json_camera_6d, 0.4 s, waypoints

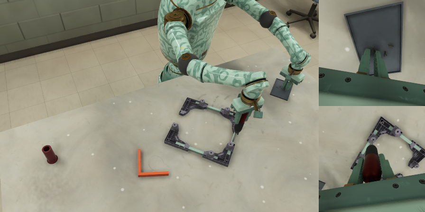R 332 54 1098, -1 65 76, -94 26 -24, 32. L 707 -103 1516, 0 66 75, -60 -60 53, 10. Base. Camera 1086, 0 -66 -75
{"right": {"position": [0.332, 0.054, 1.098], "rotation": [0.354, 0.714, -0.604, -0.935, 0.262, -0.239], "gripper": 0.032}, "left": {"position": [0.707, -0.103, 1.516], "rotation": [-0.799, 0.450, -0.398, -0.601, -0.601, 0.527], "gripper": 0.010}, "base": [0.000, 0.000, 0.000]}

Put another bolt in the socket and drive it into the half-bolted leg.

{"right": {"position": [0.332, 0.053, 1.098], "rotation": [0.354, 0.714, -0.604, -0.935, 0.262, -0.239], "gripper": 0.000}, "left": {"position": [0.707, -0.110, 1.510], "rotation": [-0.815, 0.435, -0.384, -0.580, -0.613, 0.536], "gripper": 0.010}, "base": [0.000, 0.000, 0.001]}
